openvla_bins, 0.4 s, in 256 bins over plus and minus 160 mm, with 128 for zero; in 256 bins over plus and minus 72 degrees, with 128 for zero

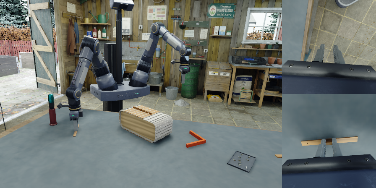R -400 209 1220, -3 96 28, -16 -28 95, 17. L 316 -95 1502, -3 96 28, 0 -28 96, 24. Base. Camera 567, 3 -96 -28

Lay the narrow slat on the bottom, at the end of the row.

135 109 125 128 130 128 0 128 128 128 128 128 128 55 128 128 128
